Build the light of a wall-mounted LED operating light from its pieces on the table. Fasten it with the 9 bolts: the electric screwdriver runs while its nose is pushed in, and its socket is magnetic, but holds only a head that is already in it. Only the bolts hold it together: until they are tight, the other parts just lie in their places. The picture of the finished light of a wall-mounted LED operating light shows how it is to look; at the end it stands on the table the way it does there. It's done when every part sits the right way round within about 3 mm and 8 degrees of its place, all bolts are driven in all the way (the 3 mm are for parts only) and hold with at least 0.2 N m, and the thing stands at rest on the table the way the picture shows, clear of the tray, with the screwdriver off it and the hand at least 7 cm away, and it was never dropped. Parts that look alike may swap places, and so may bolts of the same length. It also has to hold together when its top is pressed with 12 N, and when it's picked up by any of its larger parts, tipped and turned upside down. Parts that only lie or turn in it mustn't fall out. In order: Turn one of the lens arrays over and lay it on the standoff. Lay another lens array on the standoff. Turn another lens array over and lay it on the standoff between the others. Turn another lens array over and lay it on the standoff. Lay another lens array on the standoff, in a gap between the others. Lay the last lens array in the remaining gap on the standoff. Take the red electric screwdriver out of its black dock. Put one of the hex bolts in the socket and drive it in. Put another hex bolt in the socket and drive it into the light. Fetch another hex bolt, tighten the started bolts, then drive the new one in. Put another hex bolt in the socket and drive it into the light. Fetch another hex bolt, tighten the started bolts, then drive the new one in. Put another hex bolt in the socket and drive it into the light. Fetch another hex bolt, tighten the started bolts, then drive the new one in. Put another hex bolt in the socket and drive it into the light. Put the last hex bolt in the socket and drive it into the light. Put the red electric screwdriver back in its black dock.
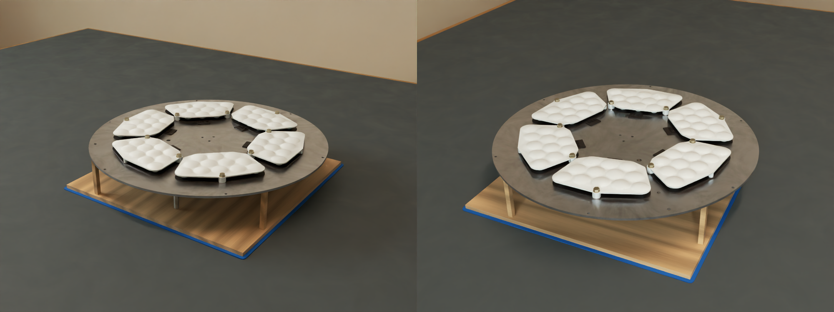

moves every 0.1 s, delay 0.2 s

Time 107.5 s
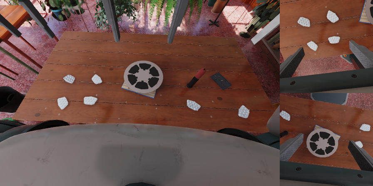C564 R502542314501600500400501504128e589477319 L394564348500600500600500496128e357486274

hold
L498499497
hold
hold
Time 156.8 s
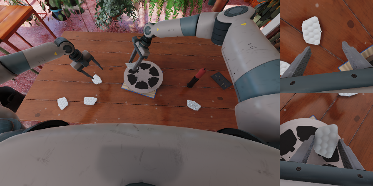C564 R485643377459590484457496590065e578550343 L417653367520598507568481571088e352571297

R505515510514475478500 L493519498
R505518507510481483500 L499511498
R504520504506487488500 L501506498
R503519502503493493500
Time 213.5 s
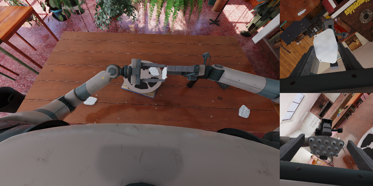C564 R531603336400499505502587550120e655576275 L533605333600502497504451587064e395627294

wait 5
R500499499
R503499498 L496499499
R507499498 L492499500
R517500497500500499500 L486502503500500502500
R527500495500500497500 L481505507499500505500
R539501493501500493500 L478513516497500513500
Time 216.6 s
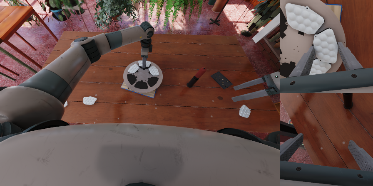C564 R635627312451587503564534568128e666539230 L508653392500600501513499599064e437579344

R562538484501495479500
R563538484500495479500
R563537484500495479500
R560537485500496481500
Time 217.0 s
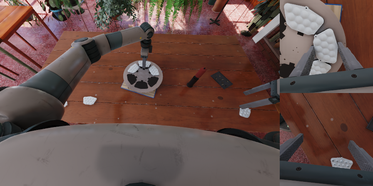C564 R656638307472596501567518572128e666538228 L508654392500600501513499599064e437579344

R555537487500496482500
R543536490500497486500
R530534492500497489500
R517527495
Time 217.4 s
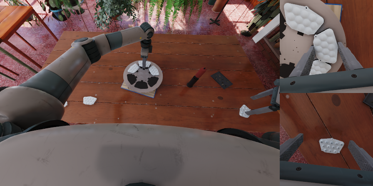C564 R676651302492600500565505575128e666539230 L508654392500600501513499599064e437579344

R508520497500499496500
R502511499
hold
hold
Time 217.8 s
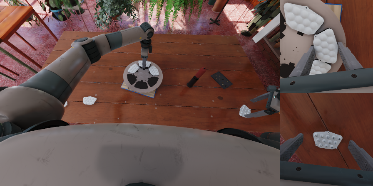C564 R682660301499600500564500577128e666542233 L508654392500600501513499599064e437579344

hold
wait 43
R500501499 L499500499
R500503499 L499501499
R501509500 L500503498
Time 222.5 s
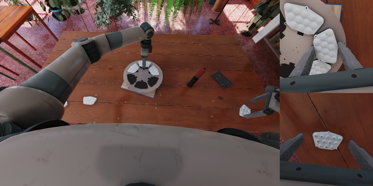C564 R682661301500600500564500577128e666543234 L508654392500600501513499599064e437579344

R502515501 L500505498
R502519502 L500507498501500500500
R501519501 L500507498
R501517500 L499505498
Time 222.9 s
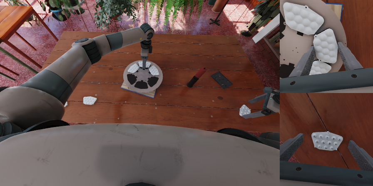C564 R683664301500600500564500577128e666544235 L508655392500600501513499599064e438580344

R500514499 L499503498
R500511498
R499508499
hold
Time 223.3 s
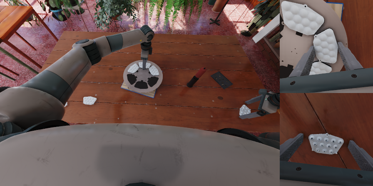C564 R683671302500600500564500577128e666548238 L508657392500600501513499599064e438581344

R499502500
hold
R499499499500500500460
R499499499500500500460
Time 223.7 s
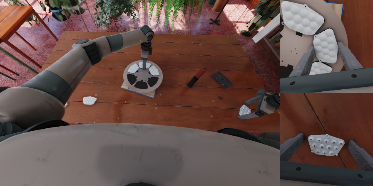C564 R684672302500600500564500577128e666549239 L508657392500600501513499599064e438581344

R499499499500500500460
R499499499500500500490
R499499499500500500490
R499499499500500500490
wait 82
L499500500
hold
L499499501
hold
hold
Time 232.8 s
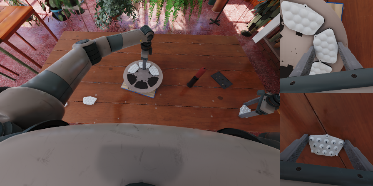C564 R684672302500600500564500577102e666549239 L508657392500600501514499599064e438581344

L499499499500501500500
hold
hold
hold
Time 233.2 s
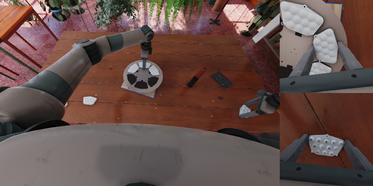C564 R684672302500600500564500577102e666549239 L508657392500600501513499599064e438581344

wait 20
L499499499500499500500
hold
hold
hold
hold
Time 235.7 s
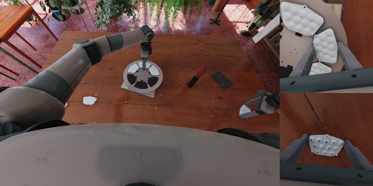C564 R684672302500600500564500577102e666549239 L508657392500600501514499599064e438581344

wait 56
R499498499 L499499499500500500514
R499494499
R498489500
R496480500500502500500
R491473500500505502500
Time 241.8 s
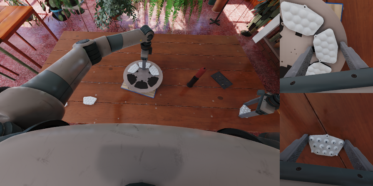C564 R684672302500600500564500577102e666549239 L508657392500600501513499599078e438581344

R481470502500512505500
R469470505499520509500 L499498498
R454473507498529513500 L500495498
R444475509497535516500 L500490498
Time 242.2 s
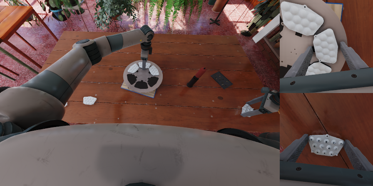C564 R681665302498600500568501573102e666545236 L508657392500600501513499599078e438581344

R437476510495539518500 L500481497500500499500
R434476510493540520500 L500473493500501496500
R433475511490540520500 L501466485499503489500
R432475511488540520500 L503463475499506481500
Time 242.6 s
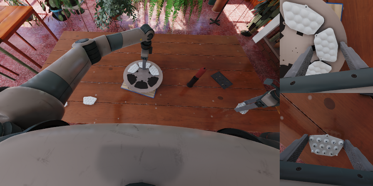C564 R665657305483599500588515544102e666543234 L508655392500600501513499599078e437580344

R432475510485540520500 L505462463499508472500
R432475509484539520500 L506461453500510465500
R434475510482538520500 L507459446501511460500
R435475512480536520500 L508458443502511457510
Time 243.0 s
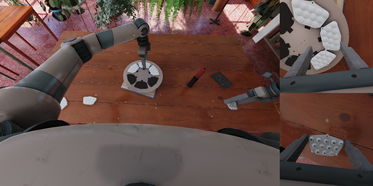C564 R644650308462592501592538498102e666542234 L510644385517599500518497598078e424579343

R435475513478535520500 L508457443503511456500
R434475512476534521500 L507456443504510455500
R434475511474533521500 L507455442506509455500
R434475511472531521500 L507454441507508455500
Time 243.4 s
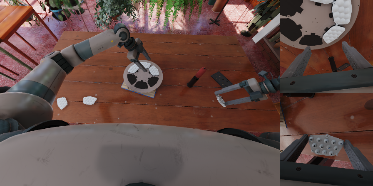C564 R625643312445584502576550458102e666544237 L513632370553585498525486596088e399590331

R435475511471529521500 L507454442508507455500
R435475511469528520500 L506456445508505456500
R435476511468526520500 L509460451507503460500
R435475511466524520500 L512467460506502467500
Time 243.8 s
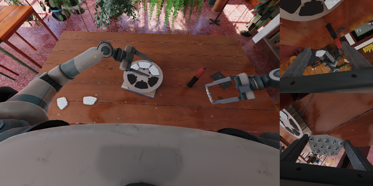C564 R604635316428570503541546421102e666548241 L515618352586550496524467591088e383605311

R436474510465522521500e497518523 L518476471504501476500
R437473511464521521500 L521485482503500484500
R438472512463519521500 L519492490
R438471512462517521500 L514496494
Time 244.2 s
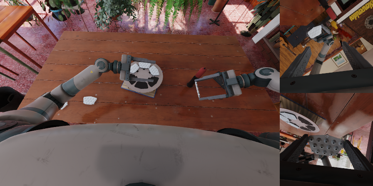C564 R580626320414551503504512401102e666554247 L520605336599508495509451587088e384620294

R438471511461514521500
R438472510461512521500
R438473509460510521500 L500499499
R439475508461508520500
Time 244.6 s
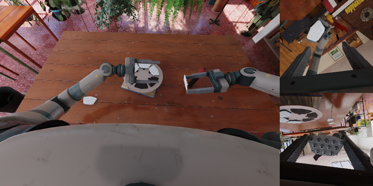C564 R560617324405531504486468406102e664560255 L525603333600501495505450586088e388624292

R444477508463506518500
R452480507468504516500
R465484506476502512500
R477489503484501509500
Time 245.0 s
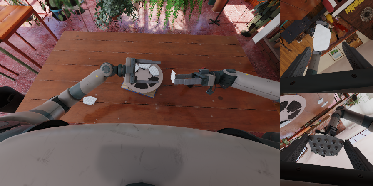C564 R541609327401511504489428431102e660570265 L525603333600501495505450586088e389625292

R487493501
hold
hold
hold
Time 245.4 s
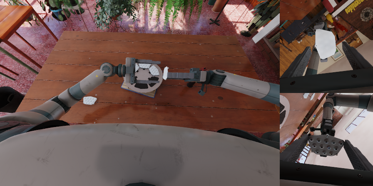C564 R531605329400500505498414450102e656575271 L525603333600501495505450586088e389625292

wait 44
L500499499
L503499498
L508499497
L513500496
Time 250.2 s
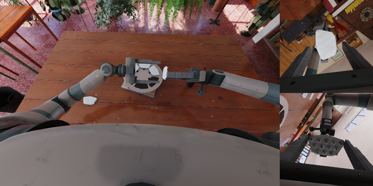C564 R531605329400499505498413450102e656576271 L525603333600501495505450586088e389625292

L515500496
L515500496
L512499497
L509499498500499500500
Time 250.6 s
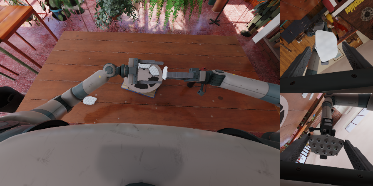C564 R531605329400499505498413450102e656576271 L530603332600501495505450586088e391625293

hold
hold
hold
L499499498500500500460
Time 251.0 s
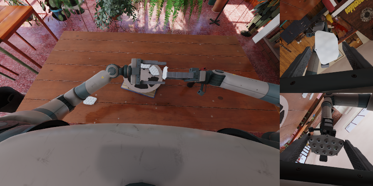C564 R531605329400499505498413450102e656576271 L533603332600501495504450586088e394626295

L499499499500500500460
L499499499500500500460
L499499499500500500490
L499499499500500500490
